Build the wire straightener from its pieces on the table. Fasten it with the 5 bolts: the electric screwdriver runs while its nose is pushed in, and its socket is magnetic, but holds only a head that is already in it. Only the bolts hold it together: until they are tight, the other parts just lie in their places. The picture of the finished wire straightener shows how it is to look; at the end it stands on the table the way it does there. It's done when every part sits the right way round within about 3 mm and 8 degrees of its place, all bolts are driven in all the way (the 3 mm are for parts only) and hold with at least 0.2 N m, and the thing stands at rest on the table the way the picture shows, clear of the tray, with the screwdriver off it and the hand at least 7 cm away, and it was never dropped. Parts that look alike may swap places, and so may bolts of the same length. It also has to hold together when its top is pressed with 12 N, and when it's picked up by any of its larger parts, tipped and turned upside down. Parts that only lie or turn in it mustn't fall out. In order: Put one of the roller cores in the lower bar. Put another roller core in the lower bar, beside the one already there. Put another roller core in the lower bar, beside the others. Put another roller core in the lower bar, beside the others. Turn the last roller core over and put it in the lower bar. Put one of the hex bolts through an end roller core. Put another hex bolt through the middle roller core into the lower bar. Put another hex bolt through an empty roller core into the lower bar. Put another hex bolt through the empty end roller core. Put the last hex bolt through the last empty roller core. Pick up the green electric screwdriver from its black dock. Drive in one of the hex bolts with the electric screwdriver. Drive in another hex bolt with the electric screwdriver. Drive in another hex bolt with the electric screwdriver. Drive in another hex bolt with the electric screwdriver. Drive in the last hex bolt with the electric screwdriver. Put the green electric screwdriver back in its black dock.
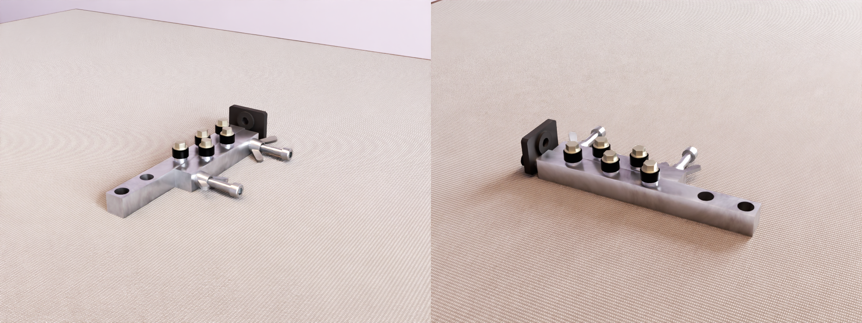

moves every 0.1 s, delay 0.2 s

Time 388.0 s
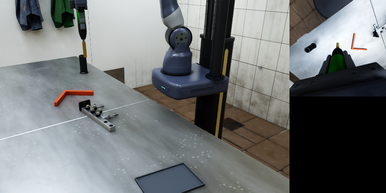C522 R427543564500600499531499405036e510468571

R486500549
R486501548500499501500
R486503548
R487504548
R488506545
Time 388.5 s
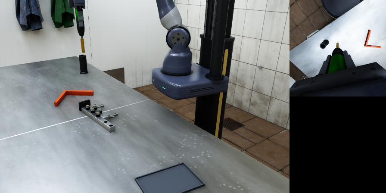C522 R419544590500600499533499406036e503471579

R491508538501499500500
R494508527
R496509516
R497506508
R499502503
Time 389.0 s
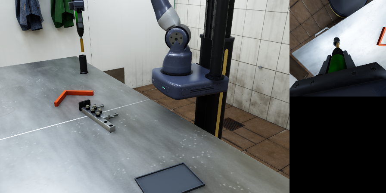C522 R414549610500600500534500406036e494476587

hold
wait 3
R501499499
R501505499
R502514499
R502524499
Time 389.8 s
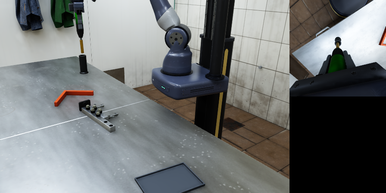C522 R413550611500600500534500406036e493477588

R501531499
R500533499
R500532499
R501526500
R502520500
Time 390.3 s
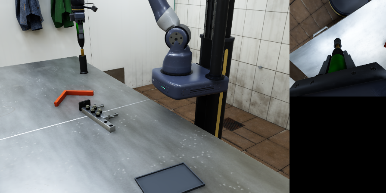C522 R413564611500600500534500406036e490479588

R502513500
R501509500
R500506500
R501504500
R501501500
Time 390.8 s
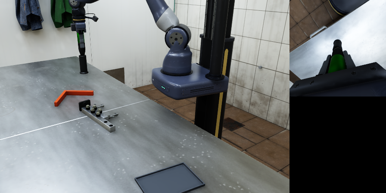C522 R413575611500600500534500406036e487481589

R502501500
hold
hold
hold
hold
